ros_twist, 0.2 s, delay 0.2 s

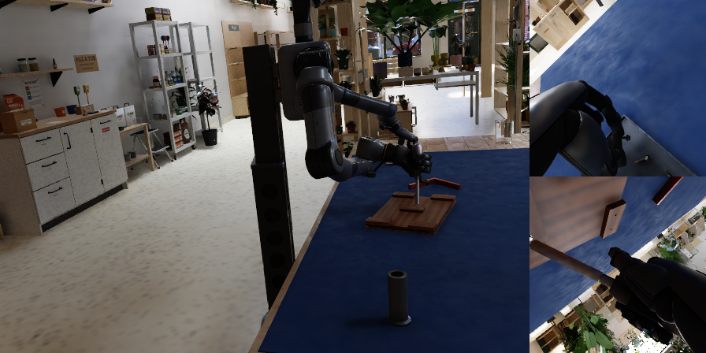R 424 -163 152, 62 -78 -5, 71 59 -39, 0, tips 66 96 78, 24 36 81, 6 30 71, -12 27 66. L 492 520 32, 0 -2 -100, -92 40 -1, 0, tips 17 -40 107, 24 -52 109, 6 -44 68, -13 -42 60. Base. Camera 38 -1691 576, -10 96 -25, 99 7 -11

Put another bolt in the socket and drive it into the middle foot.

right_twist: {linear: {x: 0.045, y: 0.092, z: 0.101}, angular: {x: 0.19, y: -0.01, z: 0.16}}
right_gripper: {position: 0.000}
right_thumb: {thumb_x: 0.000, thumb_y: 0.000, thumb_z: 0.000}
right_index: {index_x: 0.000, index_y: 0.000, index_z: 0.000}
right_middle: {middle_x: 0.000, middle_y: 0.000, middle_z: 0.000}
right_ring: {ring_x: 0.000, ring_y: 0.000, ring_z: 0.000}
left_twist: {linear: {x: -0.005, y: -0.142, z: 0.032}, angular: {x: -0.50, y: 0.26, z: 0.22}}
left_gripper: {position: 0.000}
left_thumb: {thumb_x: 0.000, thumb_y: 0.000, thumb_z: 0.000}
left_index: {index_x: 0.000, index_y: 0.000, index_z: 0.000}
left_middle: {middle_x: 0.000, middle_y: 0.000, middle_z: 0.000}
left_ring: {ring_x: 0.000, ring_y: 0.000, ring_z: 0.000}
cmd_vel: {linear: {x: 0.000, y: 0.000}, angular: {z: 0.00}}
